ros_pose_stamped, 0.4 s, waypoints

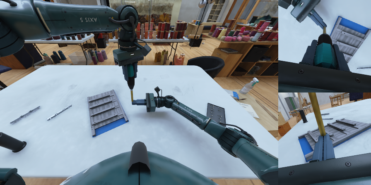R 481 31 82, -1 100 -2, 100 1 0, 1. L 480 40 262, 0 0 -100, -57 82 0, 33. Base. Head 0 42. Camera 113 0 491, 74 0 -67, 0 -100 0
right_pose: {position: {x: 0.4807, y: 0.0315, z: 0.0818}, orientation: {x: -0.502, y: -0.508, z: -0.493, w: 0.497}}
right_gripper: {position: 0.0006}
left_pose: {position: {x: 0.4799, y: 0.0397, z: 0.2615}, orientation: {x: -0.297, y: 0.955, z: -0.002, w: 0.001}}
left_gripper: {position: 0.0335}
base: {forward: 0.0000, left: 0.0000, turn_left: 0.000}
head: {pan: 0.001, tilt: 0.732}

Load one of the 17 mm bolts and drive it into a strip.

right_pose: {position: {x: 0.4806, y: 0.0315, z: 0.0830}, orientation: {x: -0.502, y: -0.508, z: -0.493, w: 0.497}}
right_gripper: {position: 0.0086}
left_pose: {position: {x: 0.4792, y: 0.0395, z: 0.2603}, orientation: {x: -0.297, y: 0.955, z: -0.001, w: -0.001}}
left_gripper: {position: 0.0002}
